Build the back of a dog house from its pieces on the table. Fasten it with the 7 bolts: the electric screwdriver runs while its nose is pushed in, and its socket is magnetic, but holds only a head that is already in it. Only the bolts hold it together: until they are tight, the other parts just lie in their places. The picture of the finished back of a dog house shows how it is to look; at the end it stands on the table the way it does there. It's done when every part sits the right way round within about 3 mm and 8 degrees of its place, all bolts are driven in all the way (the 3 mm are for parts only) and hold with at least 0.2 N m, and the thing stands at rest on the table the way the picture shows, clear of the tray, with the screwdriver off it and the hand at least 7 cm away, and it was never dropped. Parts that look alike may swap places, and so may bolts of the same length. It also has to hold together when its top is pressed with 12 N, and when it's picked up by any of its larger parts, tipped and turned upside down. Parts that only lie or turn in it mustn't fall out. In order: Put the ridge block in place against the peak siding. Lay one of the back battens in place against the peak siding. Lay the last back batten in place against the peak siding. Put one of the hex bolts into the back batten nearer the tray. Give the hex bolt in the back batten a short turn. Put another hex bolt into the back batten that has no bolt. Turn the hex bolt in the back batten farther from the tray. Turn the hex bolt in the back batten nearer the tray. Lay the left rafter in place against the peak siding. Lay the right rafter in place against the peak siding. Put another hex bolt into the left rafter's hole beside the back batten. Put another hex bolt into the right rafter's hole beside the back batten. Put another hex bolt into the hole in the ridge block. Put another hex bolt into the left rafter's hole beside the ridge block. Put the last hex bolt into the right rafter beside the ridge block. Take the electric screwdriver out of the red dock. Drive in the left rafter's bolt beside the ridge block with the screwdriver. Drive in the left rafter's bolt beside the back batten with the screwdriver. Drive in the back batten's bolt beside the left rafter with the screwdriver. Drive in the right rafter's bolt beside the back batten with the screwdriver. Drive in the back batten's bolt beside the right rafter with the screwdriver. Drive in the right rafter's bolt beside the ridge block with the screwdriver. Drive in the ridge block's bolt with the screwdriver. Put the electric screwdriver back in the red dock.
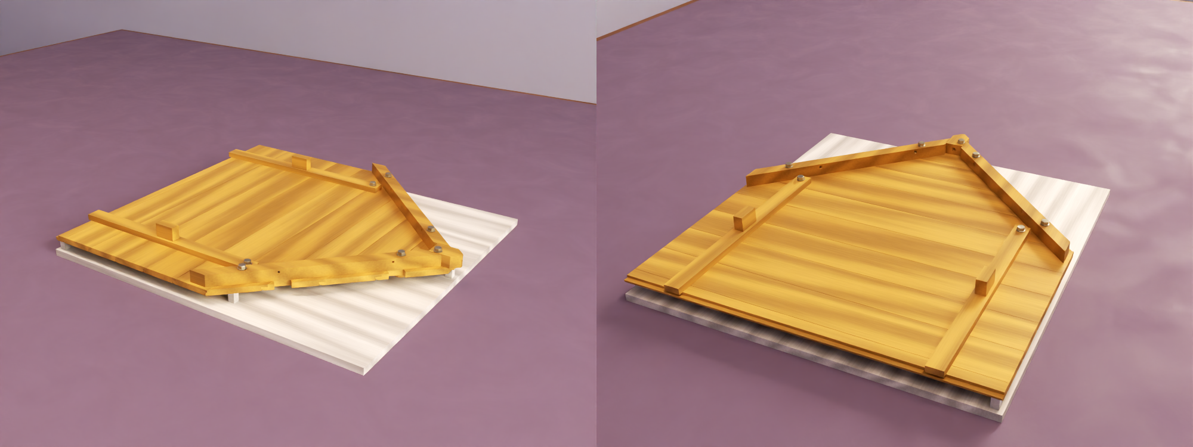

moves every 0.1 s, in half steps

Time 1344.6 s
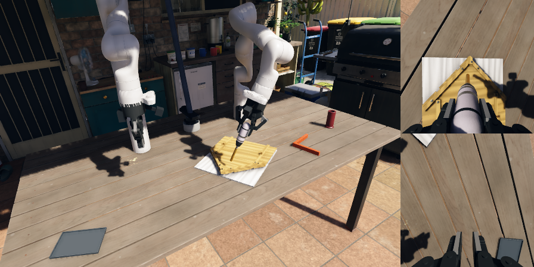C528 R444604431500600500514500401014e421490500 L541614464465594500420470552032e547513533

L588486558501500494500
L590486560503500494500
L590482560501500492500e522472537
L590482560501500492500
L590482560501500492500
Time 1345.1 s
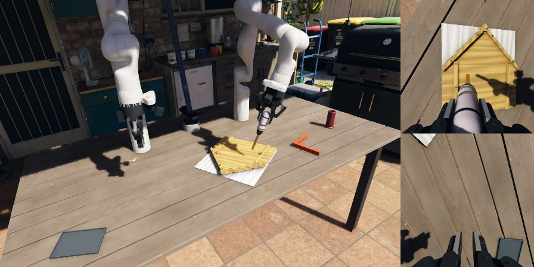C528 R444604431500600500514500401014e421490500 L565610480471596500418475552032e554504544

L592484558501500492500
L590486560501500492500
L592486560501500492500e521484526
L590486558501500494500
L588484558501500494500
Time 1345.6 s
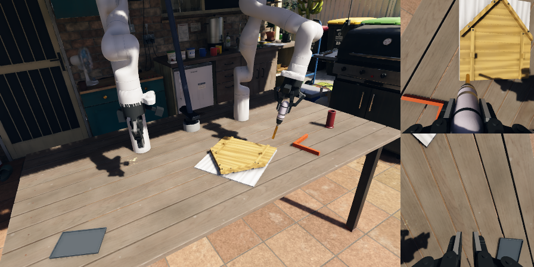C528 R444604431500600500514500401014e421490500 L587607495477597500417480552032e561499552

L588484560501500492500
L588482560501500492500
L590484560501500492500e520492518
L590486560501500494500
L590484560501500494500
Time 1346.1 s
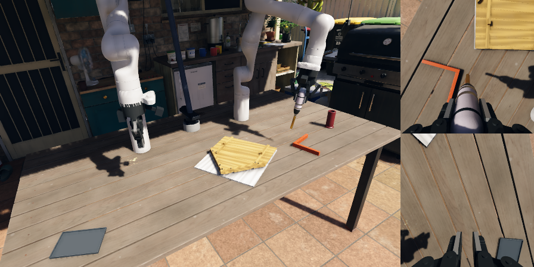C528 R444604431500600500514500401014e421490500 L614603513484599500416486552032e568496558

L590484560501500492500
L590484560499500492500
L592486560499500492500e527502507
L592484560501498492500
L588486558501500492500
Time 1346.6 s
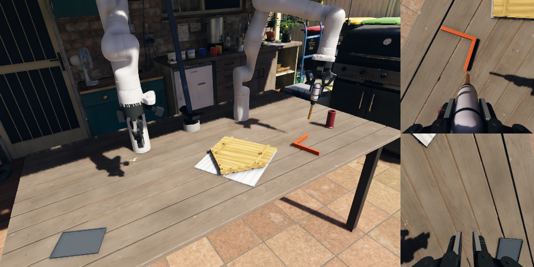C528 R444604431500600500514500401014e421490500 L638599529491600500415492552032e576496561

L590488560501500492500
L592486560501500492500
L590484560499500492500
L588484560499500492500e542512502
L586486559501500494500
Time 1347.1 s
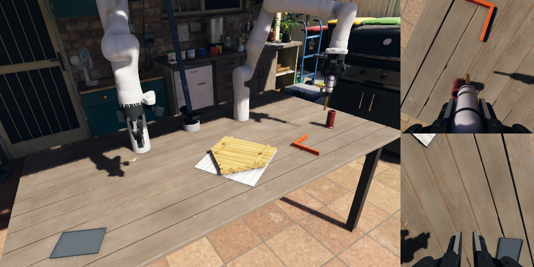C528 R444604431500600500514500401014e421490500 L662595545497600500415498553032e587498563

L577488552501500494500
L566492543499498494500
L545508529
L524530517500500496500
L510548505
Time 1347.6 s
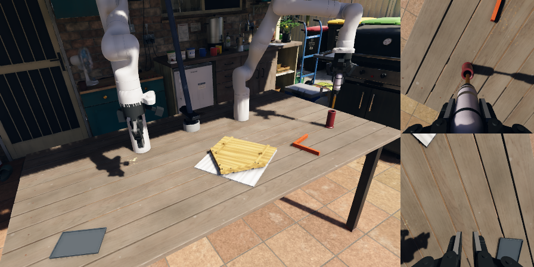C528 R444604431500600500514500401014e421490500 L675599554500600500415501552032e597502564

L502558500e506510483
L500560498
L498560500
L498550500
L498546502
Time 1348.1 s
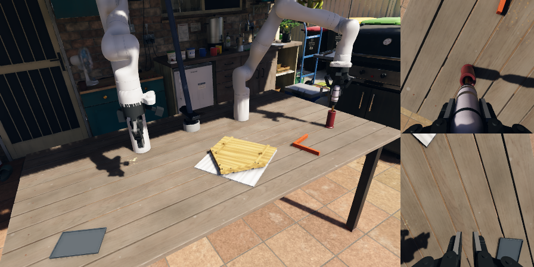C528 R444604431500600500514500401014e421490500 L675614554501600500415501552032e600505560

L498534500
L500524500
L502512500
L500508502
hold
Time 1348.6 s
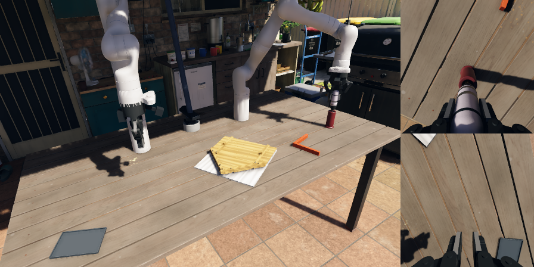C528 R444604431500600500514500401014e421490500 L675620554501600500415501552032e602506559

hold
hold
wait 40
L500502500
L502504500
L500506502
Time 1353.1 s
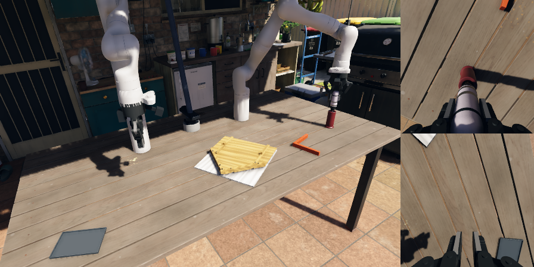C528 R444604431500600500514500401014e421490500 L675620554501600500415501552032e602507559

L500506502
L500510500
L502512498
L500514500
L500510500
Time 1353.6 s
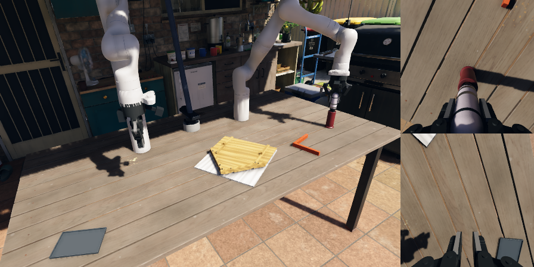C528 R444604431500600500514500401014e421490500 L675624554501600500415501552032e604508558

L498506498
L500502500
L500502500
hold
hold
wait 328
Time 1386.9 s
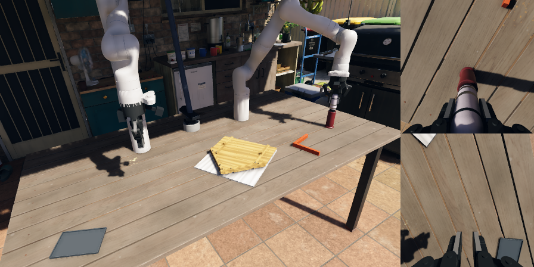C528 R444604431500600500514500401014e421490500 L675625554501600500415501552032e604508558

L500500500500500500524
hold
hold
hold
hold
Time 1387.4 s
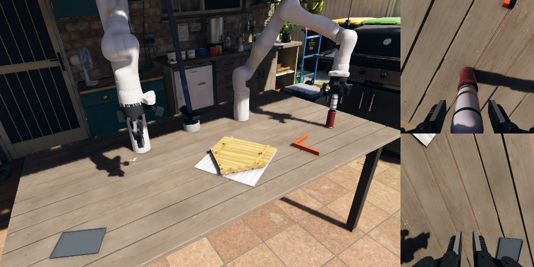C528 R444604431500600500514500401014e421490500 L675625554501600499415501552056e604508558

L500496500
L500488500
L500472498e486492501
L500454498
L500442498
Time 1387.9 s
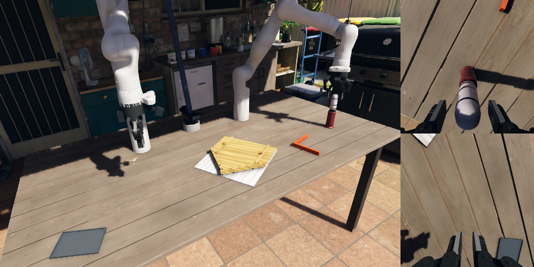C528 R444604431500600500514500401014e421490500 L675617554501600499415501552056e602506559

L500440502
L498444500
L500444500500500500500
L500452502
L500462502e492496501
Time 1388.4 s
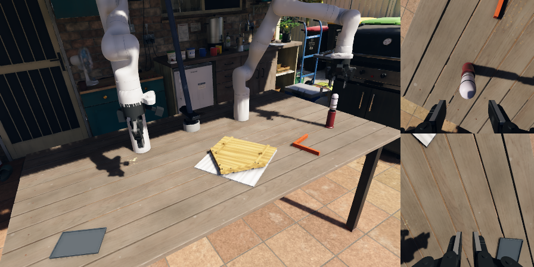C528 R444604431500600500514500401014e421490500 L675603554502600499415502552056e598502563

L500476500
L500484498
L500492500
hold
hold
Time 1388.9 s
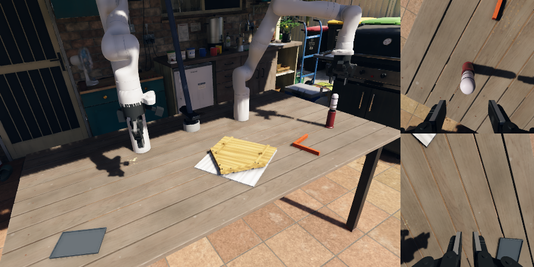C528 R444604431500600500514500401014e421490500 L675599554501600499415501552056e597502563

hold
hold
hold
hold
hold
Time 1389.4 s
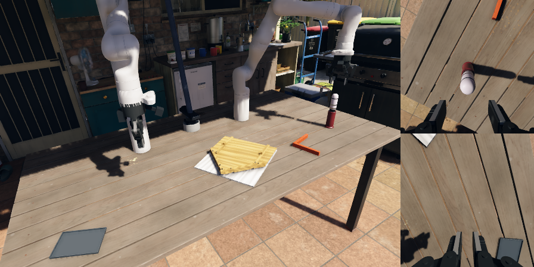C528 R444604431500600500514500401014e421490500 L675600554501600499415501552056e597502563

hold
hold
hold
hold
hold
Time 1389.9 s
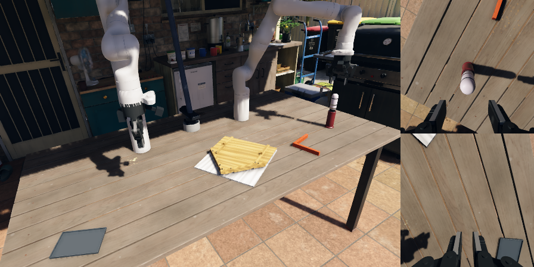C528 R444604431500600500514500401014e421490500 L675600554501600499415501552056e597502563

done
